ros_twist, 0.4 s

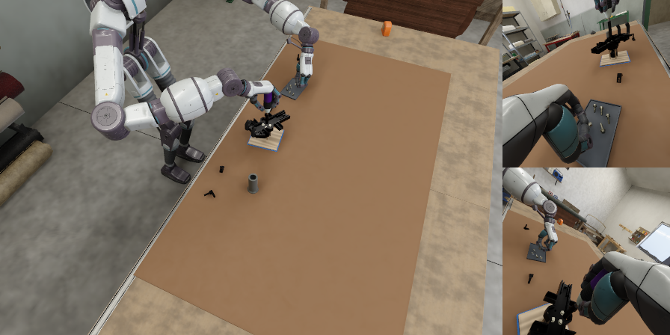R 686 -149 981, 19 14 -97, 65 72 23, 25, tips 21 38 152, 33 83 154, 9 83 153. L 702 261 781, -18 -12 -98, -60 80 1, 0, tips 25 -49 132, 28 -68 134, 8 -55 79. Base. Camera 1089 -1178 2033, -25 54 -80, 91 42 0

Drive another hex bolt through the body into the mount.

right_twist: {linear: {x: 0.021, y: 0.086, z: 0.123}, angular: {x: -0.02, y: 0.10, z: 0.00}}
right_gripper: {position: 0.010}
right_thumb: {thumb_x: 0.000, thumb_y: 0.000, thumb_z: 0.000}
right_index: {index_x: 0.000, index_y: 0.000, index_z: 0.000}
right_middle: {middle_x: 0.000, middle_y: 0.000, middle_z: 0.000}
left_twist: {linear: {x: 0.000, y: -0.043, z: 0.087}, angular: {x: -0.57, y: 0.69, z: 0.08}}
left_gripper: {position: 0.000}
left_thumb: {thumb_x: 0.000, thumb_y: 0.000, thumb_z: 0.000}
left_index: {index_x: -0.001, index_y: 0.002, index_z: 0.000}
left_middle: {middle_x: 0.000, middle_y: 0.000, middle_z: 0.000}
cmd_vel: {linear: {x: 0.000, y: 0.000}, angular: {z: 0.000}}
